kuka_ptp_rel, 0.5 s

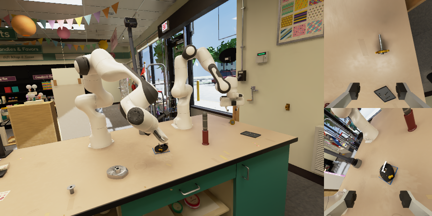R joints 2 30 16 107 40 87 -95, 511 -78 954, -69 55 -47, 70 33 -64, 75. L joints -28 -1 -32 153 -1 28 96, 271 720 905, 0 0 -100, 41 91 0, 62. Camera 1318 -375 1227, -91 38 -18, 40 91 -7

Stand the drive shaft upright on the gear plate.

L: PTP_REL {A1 -1.36, A2 5.70, A3 -0.98, A4 -0.32, A5 7.10, A6 -4.04, A7 0.49}
